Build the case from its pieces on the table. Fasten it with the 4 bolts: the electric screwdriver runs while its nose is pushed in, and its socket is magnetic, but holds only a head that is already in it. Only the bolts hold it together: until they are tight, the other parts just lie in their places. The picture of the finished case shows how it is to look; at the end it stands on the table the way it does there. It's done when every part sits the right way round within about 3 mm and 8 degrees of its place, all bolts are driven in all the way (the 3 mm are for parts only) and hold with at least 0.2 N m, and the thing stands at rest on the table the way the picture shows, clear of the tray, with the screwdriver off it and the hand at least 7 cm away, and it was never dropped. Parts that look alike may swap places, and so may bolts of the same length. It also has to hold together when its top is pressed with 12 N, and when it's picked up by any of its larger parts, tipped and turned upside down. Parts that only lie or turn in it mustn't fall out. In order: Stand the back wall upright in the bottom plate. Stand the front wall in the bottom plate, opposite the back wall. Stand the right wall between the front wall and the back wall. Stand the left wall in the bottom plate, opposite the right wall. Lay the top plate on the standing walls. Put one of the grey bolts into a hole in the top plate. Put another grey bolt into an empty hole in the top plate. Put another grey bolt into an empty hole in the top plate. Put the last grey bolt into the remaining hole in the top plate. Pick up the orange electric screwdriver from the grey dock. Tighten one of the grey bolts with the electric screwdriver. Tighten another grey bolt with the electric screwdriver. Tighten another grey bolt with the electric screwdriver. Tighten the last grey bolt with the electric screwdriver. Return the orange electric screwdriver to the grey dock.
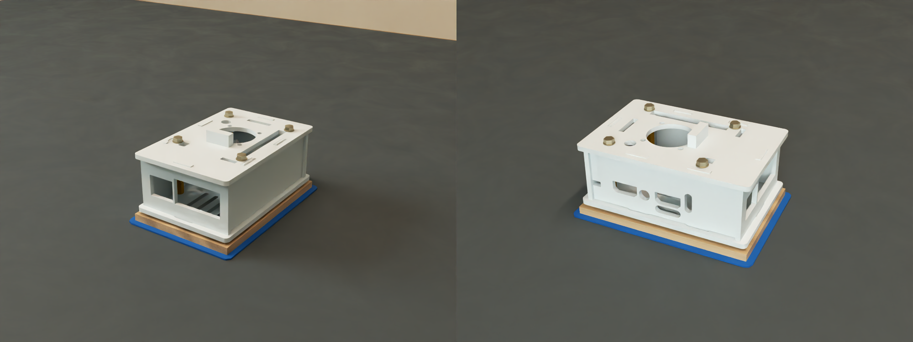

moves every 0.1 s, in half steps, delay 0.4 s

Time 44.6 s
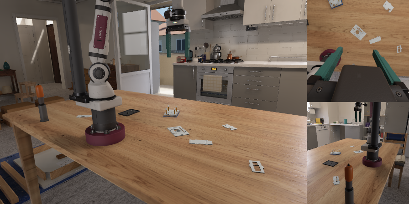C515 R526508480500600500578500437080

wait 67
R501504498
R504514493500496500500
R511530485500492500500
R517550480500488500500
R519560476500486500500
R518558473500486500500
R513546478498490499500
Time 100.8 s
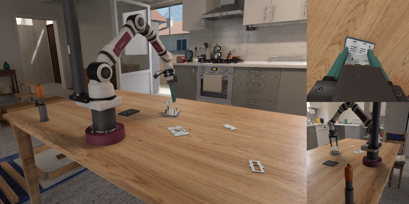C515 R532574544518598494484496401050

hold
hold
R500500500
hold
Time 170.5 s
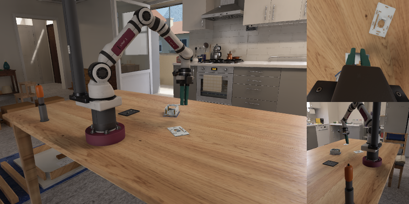C515 R537570507495599486409489460012

R458514529495544493500
R450524534493552492500
R447534532493554492500
R454532527495546493500
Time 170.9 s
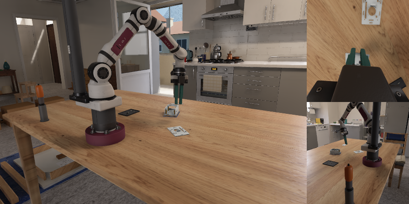C515 R531570511494599484402491481012

R468524519496532495500
R485512510499518497500
R495504504
hold
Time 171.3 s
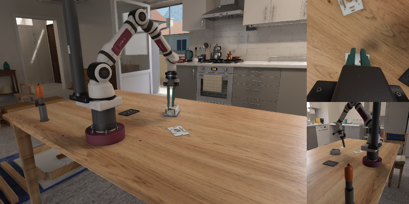C515 R520575517494598481402498518012

hold
R500500500
hold
hold
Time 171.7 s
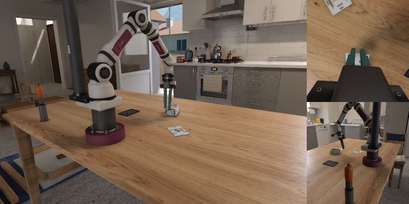C515 R517578519494598481404500529012

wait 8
R500506500
R500514500
R500524500
R500532500
R501532503
R501526505
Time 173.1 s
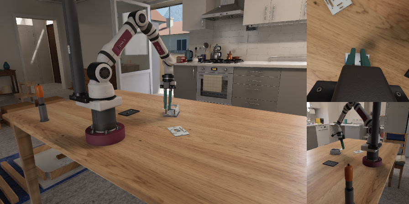C515 R517578519494598481404500529012

R502518508
R503512511
R503506511
R504502509
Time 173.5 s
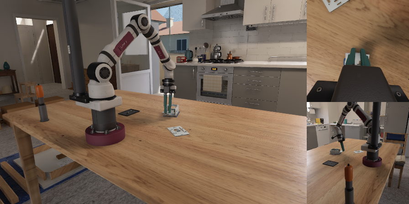C515 R517585519494598481404500529012

R503496506506500497500
R503490506515500495500
R506486510520500493500
R506486513520500493500
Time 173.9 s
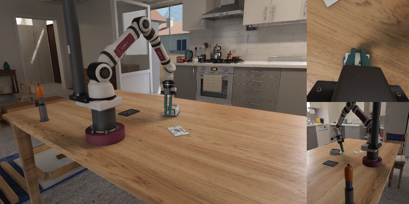C515 R518587521494598481404500529012

R507486516522500494500
R506486517522500494500
R506490517522500494500
R506494517520500493500
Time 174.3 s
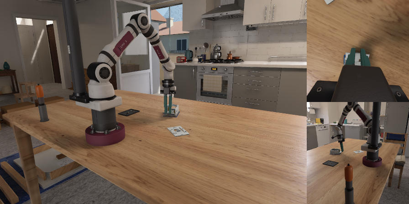C515 R518585522497599490404500529013

R505496515517500494500
R505500512515500495500
R503500511514500496500
R504500509511500497500
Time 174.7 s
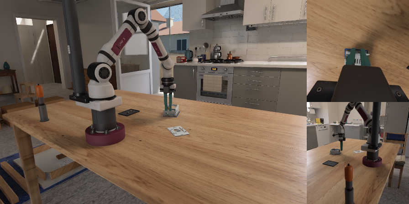C515 R519582525501600505404500529013

R503502506507502500500
R503502502504504505492
R504502500502504508500
R503502499502502508500
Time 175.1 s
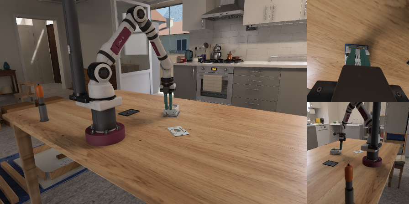C515 R520582528504599515404500529013

R503502499501500505500
hold
R501502498500500500504
hold
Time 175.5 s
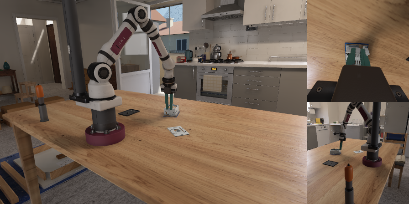C515 R520582528500598518405495530012

hold
hold
hold
hold
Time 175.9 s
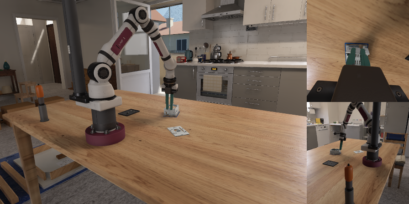C515 R520582528498598519405493530012

hold
hold
hold
hold
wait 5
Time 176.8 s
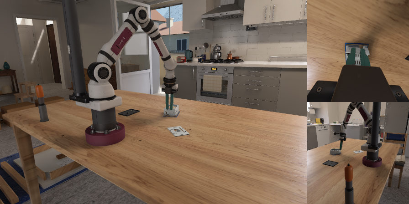C515 R520582528499598519405493530012

hold
R500502500497502501500
R500502500495506501500
R500502500494508503500
R500500500494508503500
R503502499493506500500
R503502499495504501500
R505502499495502501500
R507502500496500500500
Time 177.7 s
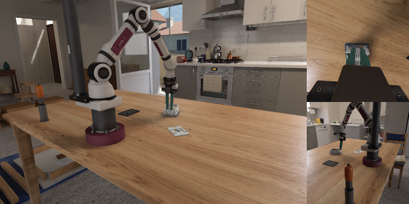C515 R520582528498599516406493534012

R509502501494496499500
R506504501492494498500
R505504503491494495500
R502506504491496492500
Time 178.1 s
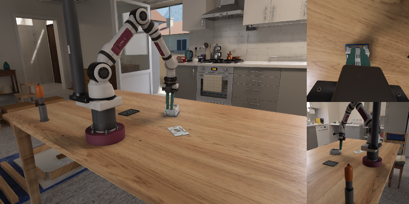C515 R521581528496599512407492537012

R500508504491496492500
R498508503492494493500
R496508502497494498500
R496506502498496499500
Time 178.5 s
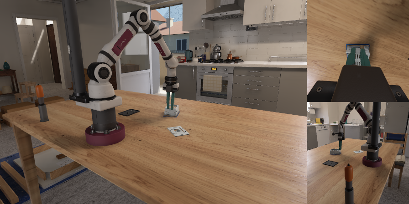C515 R521581528496600507406494534012

hold
R499504502500498500500
hold
hold
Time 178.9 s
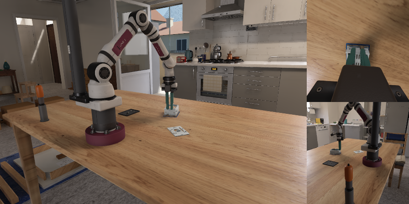C515 R521582529500600502405500531012

hold
hold
R497504501500500500514
R499504502500500500508
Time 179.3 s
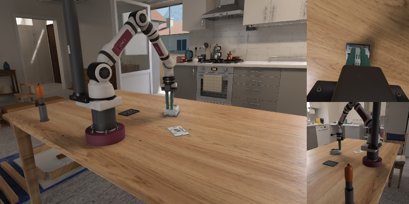C515 R521582529501600501404500530012

R499502502
R499500502
hold
R500494500
R500488500
R500478500
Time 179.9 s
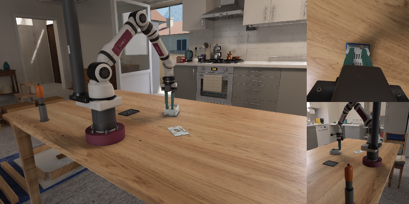C515 R521582529501600501404500530020

R500470500
R500478500
hold
hold
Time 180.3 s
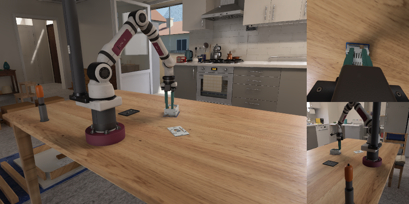C515 R521581529501600501405500530020

hold
hold
hold
hold
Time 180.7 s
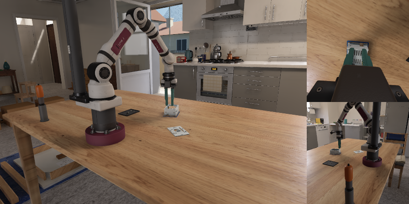C515 R521576529501600501404500530020

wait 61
R500494500
R501484498
R501480494500502500500
R502482485500508500500
R502488469500516500500
R504492449499526502500
R505494443499530502500
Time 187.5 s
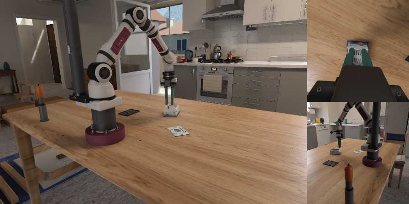C515 R521574529501600501405500530020

R504496449499528502500
R503498458497522501500
R503498467498518499500
R504500465498520499500
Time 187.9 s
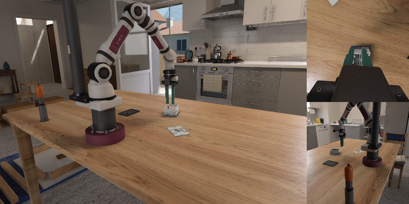C515 R521572521500600502410500543020

R506500455499524502500
R506500455499522502500
R503500467498518499500
R501502466498518499500
